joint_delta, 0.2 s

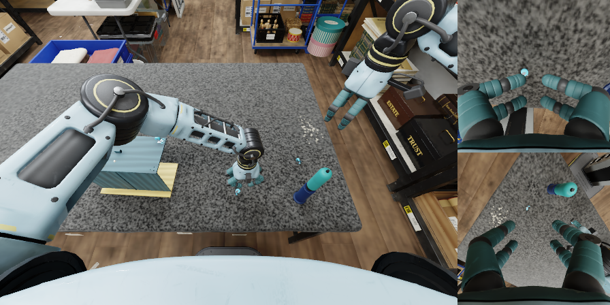R joints 89 64 -75 107 -86 103 88, 452 -291 1099, 0 0 -100, -71 71 0, 56, tips 18 -36 131, 19 36 131, -19 36 131, -19 -36 131. L joints 87 -4 -125 81 -82 55 -1, 379 -56 822, -7 0 -100, 11 -99 -1, 20, tips 19 18 109, 19 -18 109, -19 -18 109, -19 18 109. Torso joints 755. Base. Head 0 58. Camera 123 -2 1441, 53 0 -85, 0 -100 0

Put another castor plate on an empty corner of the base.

R500500500500500500500501t500500500i500500500m500500500r500500500 L488499505488489516258501t500500500i500499500m500499500r500501500 B500500500
